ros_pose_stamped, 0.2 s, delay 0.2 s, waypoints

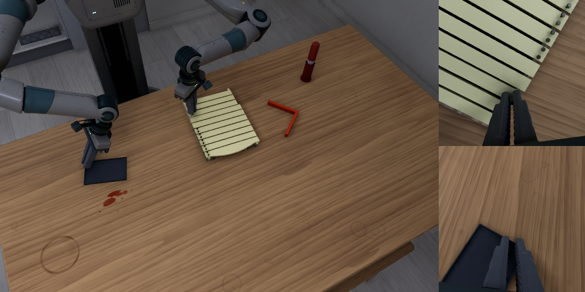R 552 -290 33, 2 -50 -87, -100 -4 0, 11. L 514 140 55, 0 0 -100, 51 -86 0, 6. Base. Camera 1363 -197 1133, -50 27 -82, 46 89 2
right_pose: {position: {x: 0.5524, y: -0.2905, z: 0.0329}, orientation: {x: 0.697, y: -0.668, z: 0.187, w: 0.179}}
right_gripper: {position: 0.0109}
left_pose: {position: {x: 0.5140, y: 0.1402, z: 0.0549}, orientation: {x: -0.964, y: -0.265, z: 0.000, w: 0.002}}
left_gripper: {position: 0.0062}
base: {forward: 0.0000, left: 0.0000, turn_left: 0.000}

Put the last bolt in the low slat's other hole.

right_pose: {position: {x: 0.5524, y: -0.2903, z: 0.0330}, orientation: {x: 0.697, y: -0.668, z: 0.187, w: 0.179}}
left_pose: {position: {x: 0.5155, y: 0.1402, z: 0.0535}, orientation: {x: -0.964, y: -0.265, z: 0.000, w: 0.002}}
left_gripper: {position: 0.0035}
base: {forward: -0.0001, left: -0.0005, turn_left: 0.000}
